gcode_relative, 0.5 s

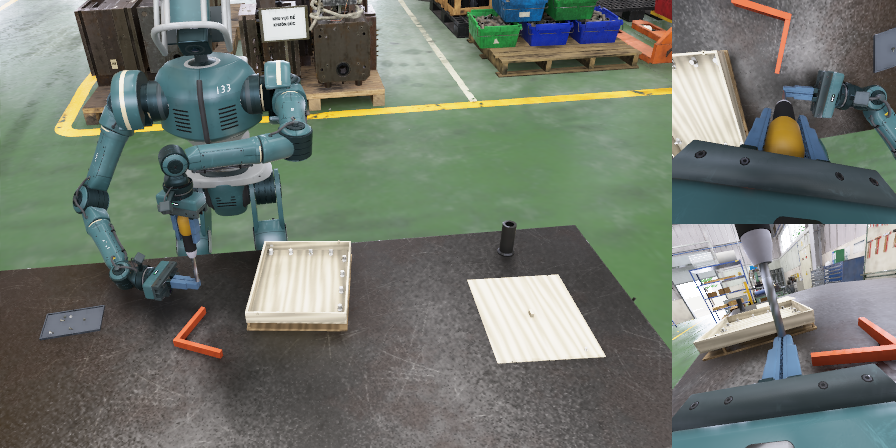R 466 -43 64, 29 96 0, 96 -29 0, 1. L 469 -32 218, 1 -1 -100, -42 -91 1, 36. Base. Camera 1708 281 1035, -84 4 -55, 7 100 -4

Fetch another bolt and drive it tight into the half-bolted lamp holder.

T1 G91 G1 X0.0 Y0.0 Z0.0 A0.0 B0.0 C0.0 S0.0
T2 G91 G1 X-0.7 Y1.1 Z3.6 A0.0 B0.0 C0.0 S0.2
